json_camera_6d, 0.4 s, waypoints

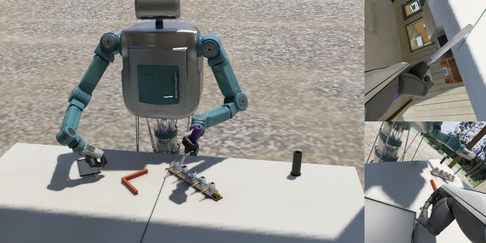R -385 215 1993, 7 85 52, 100 -4 -7, 0, tips 18 40 106, 19 53 108, 7 44 64. L 66 127 1748, 43 61 -67, 79 11 60, 0, tips 35 -64 103, 20 -37 68, 6 -37 67. Base. Camera 1841, -2 -90 -43
{"right": {"position": [-0.385, 0.215, 1.993], "rotation": [0.038, -0.526, 0.849, 0.997, -0.043, -0.070], "gripper": 0.000, "thumb": [0.018, 0.040, 0.106], "index": [0.019, 0.053, 0.108], "middle": [0.007, 0.044, 0.064]}, "left": {"position": [0.066, 0.127, 1.748], "rotation": [-0.439, 0.787, 0.433, 0.791, 0.111, 0.602], "gripper": 0.000, "thumb": [0.035, -0.064, 0.103], "index": [0.020, -0.037, 0.068], "middle": [0.006, -0.037, 0.067]}, "base": [0.000, 0.000, 0.000]}

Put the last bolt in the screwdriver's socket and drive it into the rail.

{"right": {"position": [-0.346, 0.213, 1.974], "rotation": [0.459, -0.605, 0.651, 0.879, 0.201, -0.433], "gripper": 0.000, "thumb": [0.019, 0.044, 0.103], "index": [0.020, 0.049, 0.105], "middle": [0.007, 0.045, 0.063]}, "left": {"position": [-0.009, 0.146, 1.783], "rotation": [-0.716, 0.576, 0.394, 0.613, 0.250, 0.750], "gripper": 0.000, "thumb": [0.034, -0.066, 0.102], "index": [0.021, -0.045, 0.058], "middle": [0.006, -0.047, 0.056]}, "base": [0.000, 0.000, 0.000]}
